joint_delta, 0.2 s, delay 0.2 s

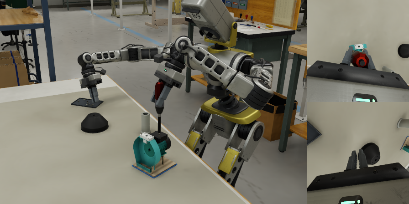R joints 42 76 -37 79 106 -90 -14, 420 -444 84, 7 45 -89, -23 87 43, 9. L joints 91 33 -61 98 72 -99 44, 526 117 279, 48 -12 -87, -26 -97 -1, 30. Torso joints 313. Base. Camera 1278 920 724, -62 -68 -38, -74 67 1

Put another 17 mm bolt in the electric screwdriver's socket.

R490533489461388487197501 L501499501500500499500470 B500500500
